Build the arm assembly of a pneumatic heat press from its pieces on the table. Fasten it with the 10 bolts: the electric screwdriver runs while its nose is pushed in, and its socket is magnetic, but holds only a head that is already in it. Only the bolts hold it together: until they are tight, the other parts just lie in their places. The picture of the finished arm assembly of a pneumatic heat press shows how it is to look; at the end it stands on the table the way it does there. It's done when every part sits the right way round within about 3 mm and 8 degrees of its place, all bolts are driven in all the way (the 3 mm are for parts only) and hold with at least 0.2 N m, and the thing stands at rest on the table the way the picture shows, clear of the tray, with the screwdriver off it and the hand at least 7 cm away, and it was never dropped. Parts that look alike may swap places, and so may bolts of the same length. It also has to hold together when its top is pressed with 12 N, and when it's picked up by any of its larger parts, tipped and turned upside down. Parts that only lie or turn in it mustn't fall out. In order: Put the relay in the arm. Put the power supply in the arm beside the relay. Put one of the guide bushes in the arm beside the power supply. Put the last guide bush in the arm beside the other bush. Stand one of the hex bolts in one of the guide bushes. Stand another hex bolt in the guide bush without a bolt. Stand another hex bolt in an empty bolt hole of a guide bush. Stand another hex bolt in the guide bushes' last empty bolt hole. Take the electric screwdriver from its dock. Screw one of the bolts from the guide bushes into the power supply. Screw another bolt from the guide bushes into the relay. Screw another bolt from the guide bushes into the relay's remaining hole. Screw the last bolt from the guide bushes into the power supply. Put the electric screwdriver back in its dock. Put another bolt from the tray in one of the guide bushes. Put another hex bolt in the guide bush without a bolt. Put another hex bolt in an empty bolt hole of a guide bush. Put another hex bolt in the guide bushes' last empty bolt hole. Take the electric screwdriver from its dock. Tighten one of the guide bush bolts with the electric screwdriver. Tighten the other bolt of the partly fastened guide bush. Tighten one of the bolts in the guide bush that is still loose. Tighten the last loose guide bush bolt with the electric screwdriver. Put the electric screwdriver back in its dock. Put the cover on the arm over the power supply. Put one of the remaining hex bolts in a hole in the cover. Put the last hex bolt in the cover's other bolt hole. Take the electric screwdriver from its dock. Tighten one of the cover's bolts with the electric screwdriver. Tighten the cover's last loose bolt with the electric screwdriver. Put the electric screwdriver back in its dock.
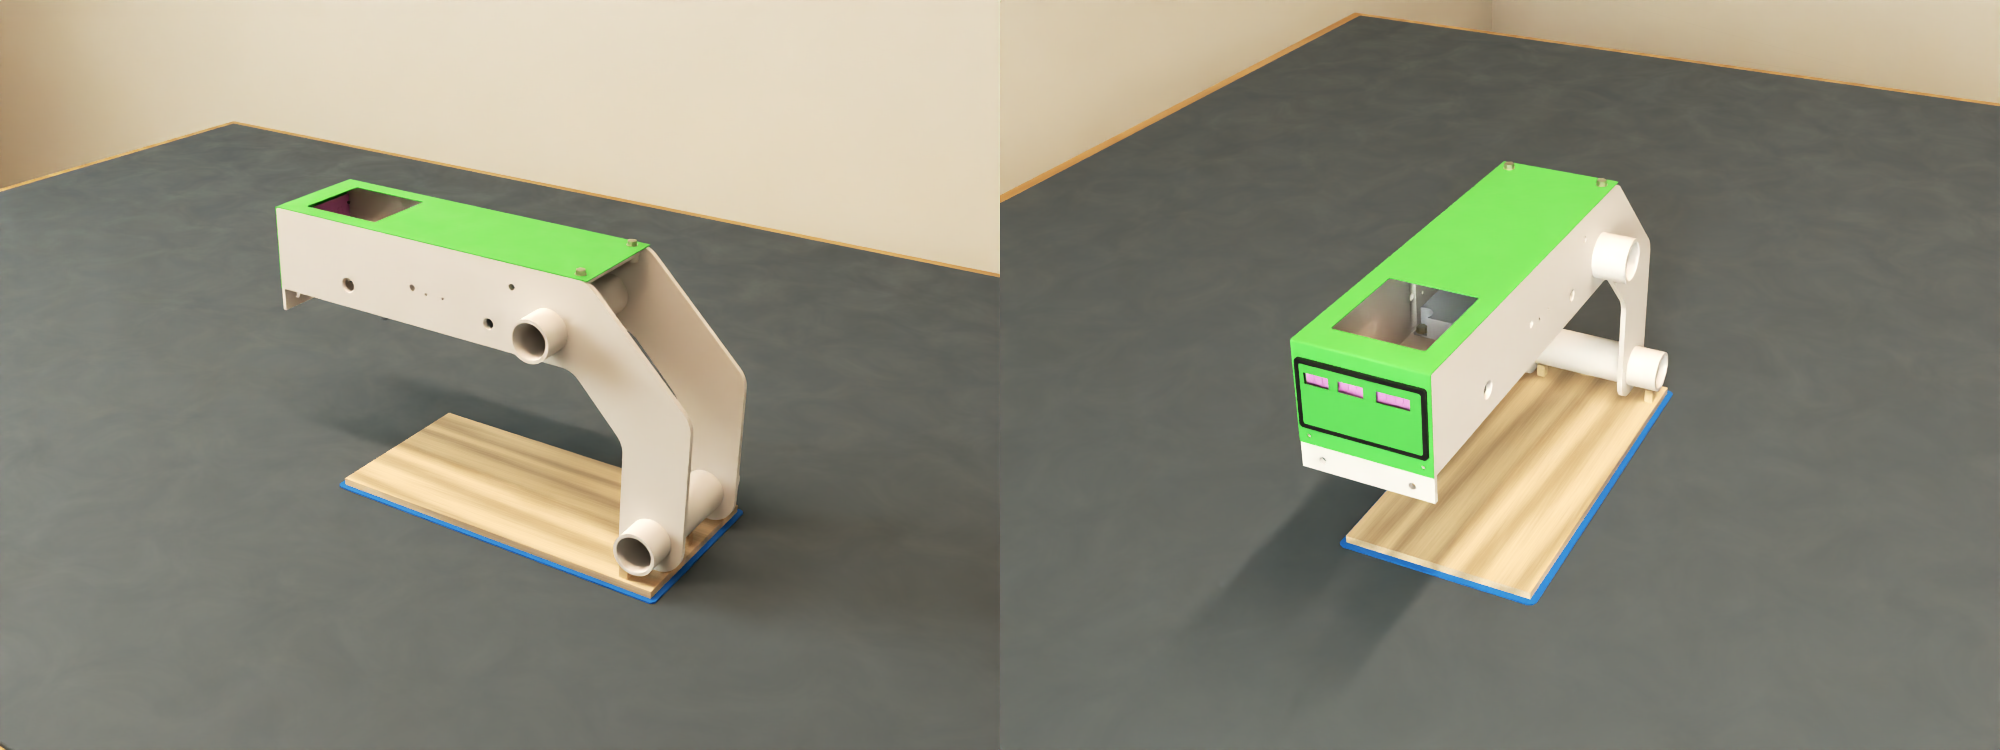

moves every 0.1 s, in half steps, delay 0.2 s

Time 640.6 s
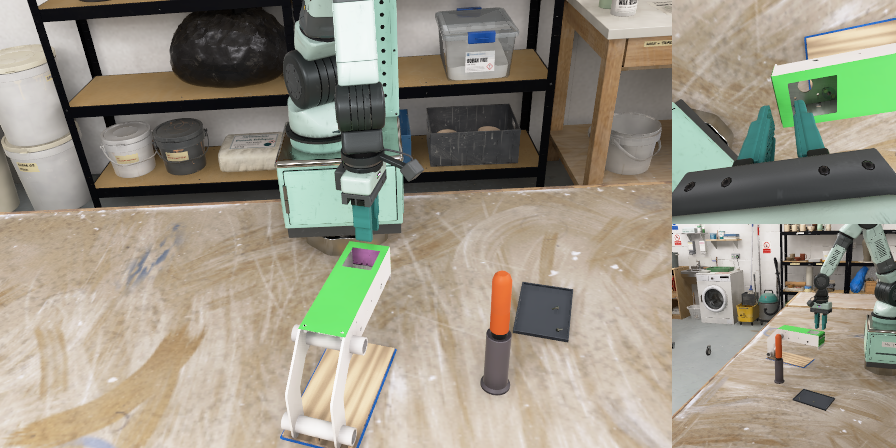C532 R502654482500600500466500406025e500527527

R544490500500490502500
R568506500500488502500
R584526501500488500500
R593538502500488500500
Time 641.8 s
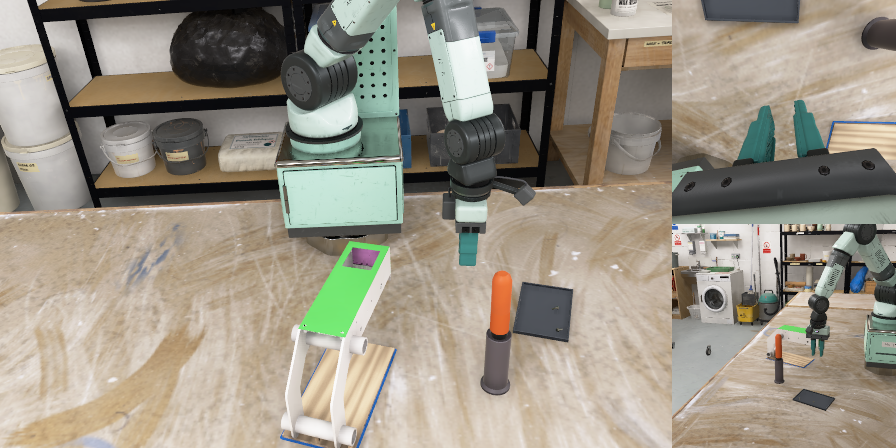C532 R551674483498600501488501401025e532545519

R591550502498490498503
R588550500500490498500
R588550500500490500497
R584548501500490500500
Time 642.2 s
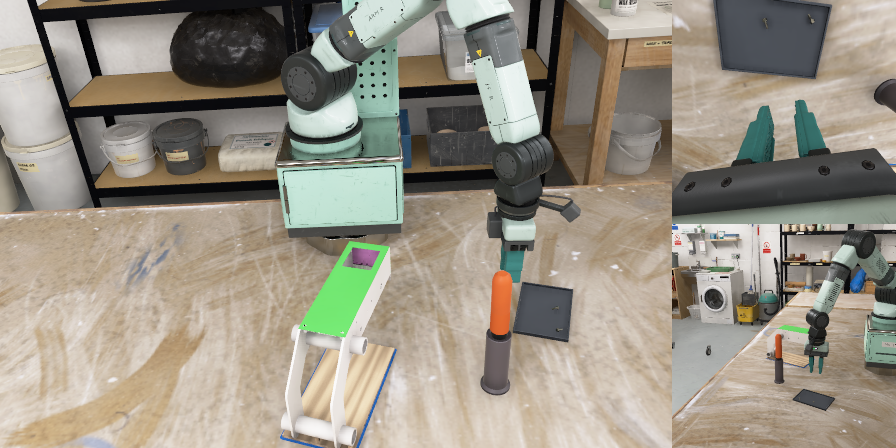C532 R570685483498600500495500400028e545557518

R576548501500492498500e540560497
R548544500500496498500
R522540500
R506528499500498500500
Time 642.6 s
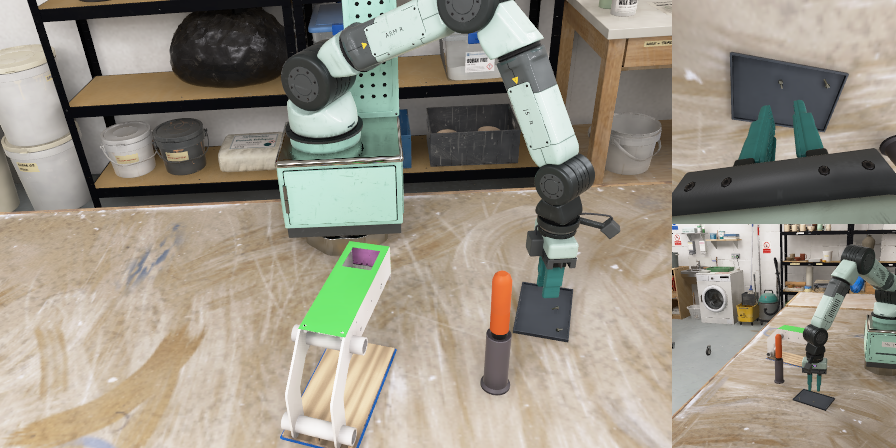C532 R585695484498600501501501400024e554570518

R502516500
R500510500
hold
R500502500
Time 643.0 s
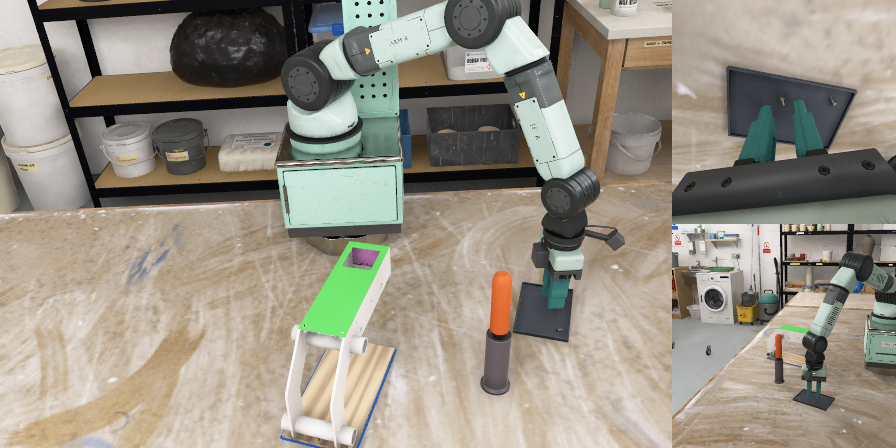C532 R586699484498600501502501400024e555574517

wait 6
R500500500500500500487
R500504500
R500510500500498500500
R500512500500496500500
